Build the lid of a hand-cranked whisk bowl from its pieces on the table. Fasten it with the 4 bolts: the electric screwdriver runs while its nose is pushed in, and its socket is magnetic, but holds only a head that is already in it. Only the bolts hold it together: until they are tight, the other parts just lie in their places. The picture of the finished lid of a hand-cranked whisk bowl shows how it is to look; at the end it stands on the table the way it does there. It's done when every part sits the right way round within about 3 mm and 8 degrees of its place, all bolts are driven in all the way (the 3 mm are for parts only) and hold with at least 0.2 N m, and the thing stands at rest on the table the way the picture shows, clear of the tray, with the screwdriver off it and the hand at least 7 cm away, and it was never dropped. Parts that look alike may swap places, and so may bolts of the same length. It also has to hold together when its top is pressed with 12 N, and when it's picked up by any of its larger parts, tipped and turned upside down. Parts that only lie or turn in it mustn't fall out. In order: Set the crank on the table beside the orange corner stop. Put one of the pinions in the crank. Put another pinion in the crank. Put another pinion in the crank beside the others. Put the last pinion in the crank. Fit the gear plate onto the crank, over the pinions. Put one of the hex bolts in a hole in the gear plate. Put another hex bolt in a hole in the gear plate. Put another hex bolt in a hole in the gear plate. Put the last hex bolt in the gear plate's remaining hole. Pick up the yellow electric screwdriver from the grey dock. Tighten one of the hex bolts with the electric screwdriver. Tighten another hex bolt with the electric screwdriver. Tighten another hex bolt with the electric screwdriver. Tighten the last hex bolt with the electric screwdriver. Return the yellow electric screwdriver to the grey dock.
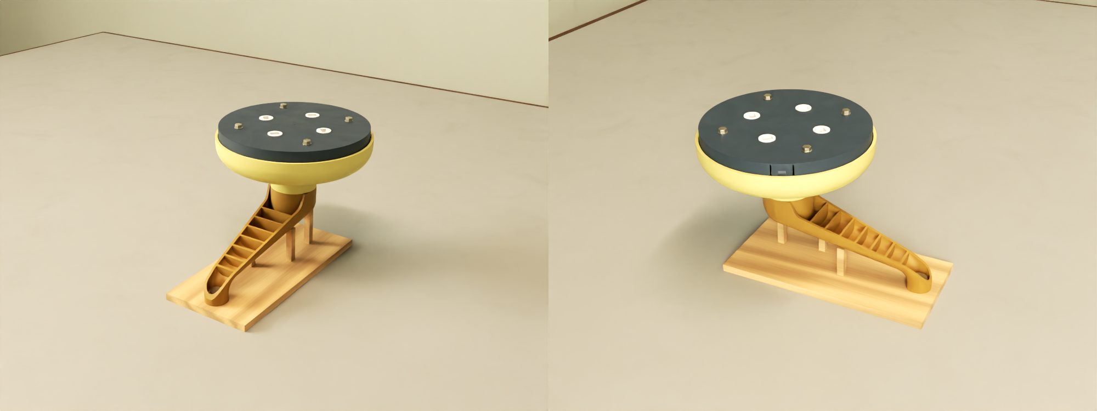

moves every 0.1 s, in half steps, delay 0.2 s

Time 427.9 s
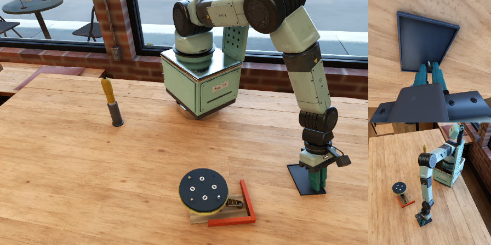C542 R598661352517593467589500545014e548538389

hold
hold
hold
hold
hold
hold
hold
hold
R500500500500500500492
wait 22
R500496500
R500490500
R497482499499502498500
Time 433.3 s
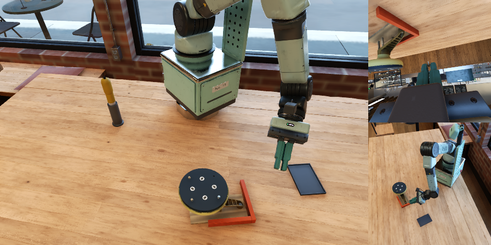C542 R559628344471556423594501465006e543521396

R446478498480534513500
R443484499481534515500
R443488499482532514500
R443494499483532516500
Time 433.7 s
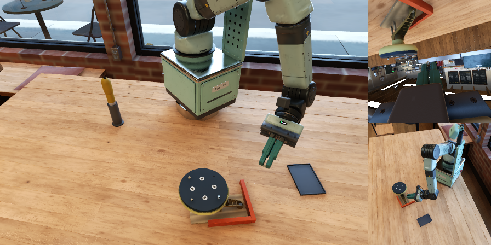C542 R546621344446539426581502442006e547523396

R441500500484532518500
R442504502485532520500
R442506502487532519500
R444506503488532518500
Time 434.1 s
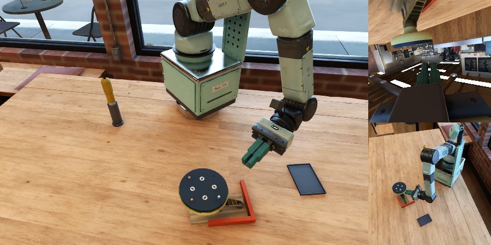C542 R534620344426524437566502425006e549531393

R445508500489532520500
R452512500490528517500
R461516500493522514500
R470518501496514511500
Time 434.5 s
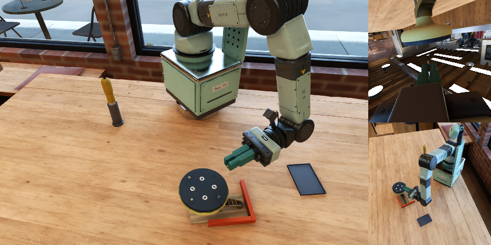C542 R522621344411507454546503411006e550541389

R480520500497508508500
R491518500498506505500e511526500
R498514501
R502508499e514506507
